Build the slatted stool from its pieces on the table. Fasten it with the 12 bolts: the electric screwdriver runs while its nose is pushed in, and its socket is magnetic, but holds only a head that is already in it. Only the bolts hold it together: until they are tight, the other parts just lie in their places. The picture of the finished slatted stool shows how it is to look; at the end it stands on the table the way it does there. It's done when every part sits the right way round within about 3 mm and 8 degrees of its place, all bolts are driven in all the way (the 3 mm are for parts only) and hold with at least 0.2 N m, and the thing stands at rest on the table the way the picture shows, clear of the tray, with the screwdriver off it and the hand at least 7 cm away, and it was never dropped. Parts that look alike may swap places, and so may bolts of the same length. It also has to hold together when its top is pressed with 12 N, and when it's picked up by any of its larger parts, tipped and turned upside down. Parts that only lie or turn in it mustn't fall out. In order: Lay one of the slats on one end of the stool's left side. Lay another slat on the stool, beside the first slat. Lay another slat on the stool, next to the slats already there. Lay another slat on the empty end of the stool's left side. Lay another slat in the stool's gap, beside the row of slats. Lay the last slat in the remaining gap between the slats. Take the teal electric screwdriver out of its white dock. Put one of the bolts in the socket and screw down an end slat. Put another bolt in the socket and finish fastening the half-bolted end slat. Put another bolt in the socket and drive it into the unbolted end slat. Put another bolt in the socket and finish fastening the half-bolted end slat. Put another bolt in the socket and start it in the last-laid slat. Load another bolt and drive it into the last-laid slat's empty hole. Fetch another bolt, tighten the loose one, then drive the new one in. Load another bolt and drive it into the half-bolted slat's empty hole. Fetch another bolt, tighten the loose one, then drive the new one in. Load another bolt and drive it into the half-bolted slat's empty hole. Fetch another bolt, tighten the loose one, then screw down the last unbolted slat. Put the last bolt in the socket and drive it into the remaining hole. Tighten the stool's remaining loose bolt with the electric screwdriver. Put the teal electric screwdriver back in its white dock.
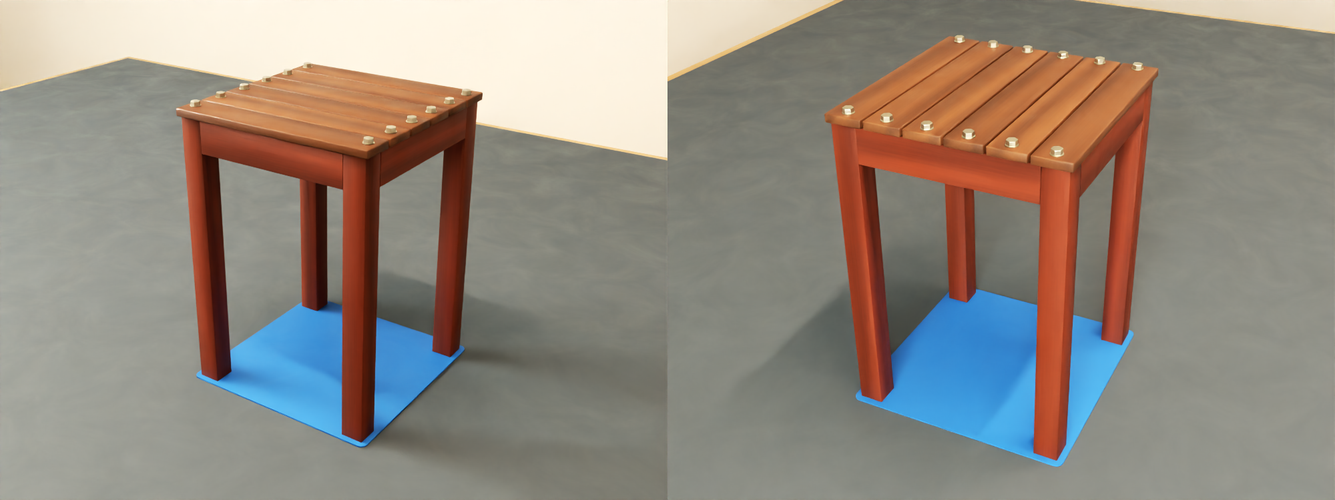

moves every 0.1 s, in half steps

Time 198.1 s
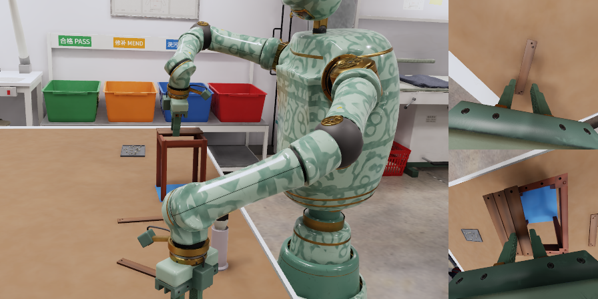C517 R464599624493596527524528407037e480527678 L488636439499600500563500578032e551557464

R502498501500500500493
hold
hold
R500500500500500500497
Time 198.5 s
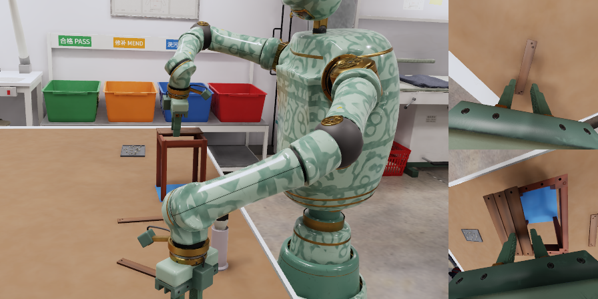C517 R464599624493596527524528407030e480526678 L488636439499600500563500578032e551557464

hold
hold
hold
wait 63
R502498501 L500506500
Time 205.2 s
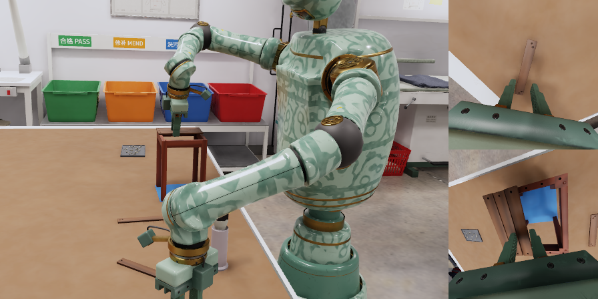C517 R464599624493596527524528407027e480527678 L488636439499600500563500578032e551557464

R502496501 L501516503
R502490501 L501528503
R502482501 L500538500
R500470500 L498538499
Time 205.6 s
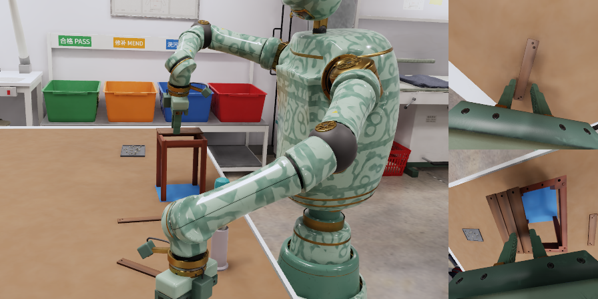C517 R464597624493596527524528407027e480525678 L488643439500600500563500578032e550560465

R500460500 L499532502
R502460501 L499522502
R504468502 L500512500
R502482501 L500504500
